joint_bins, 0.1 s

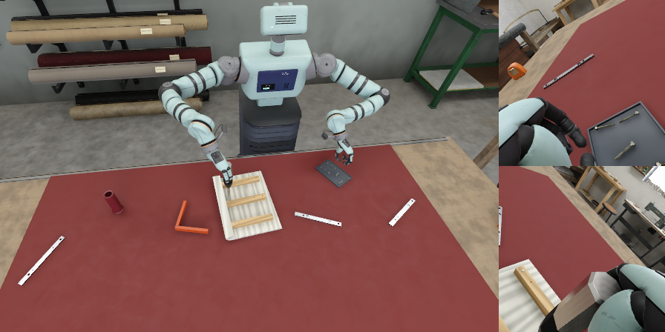R joints 77 76 -54 90 110 -68 33, 614 -283 209, -5 14 -99, 94 35 0, 25, tips 13 19 104, 18 59 105, 3 55 105. L joints 48 67 -52 130 66 -115 154, 477 254 56, 16 -14 -98, -74 -68 -3, 3, tips 14 -28 91, 15 -50 92, 6 -37 62. Torso joints 182. Base. Camera 1255 -294 981, -66 10 -75, 13 99 1

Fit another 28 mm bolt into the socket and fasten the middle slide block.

128 128 128 128 128 129 128 32 128 128 128 128 128 128 128 128 128 128 128 128 128 128 128 128 9 128 128 128 128 128 128 128 128 128 128 128 128 128
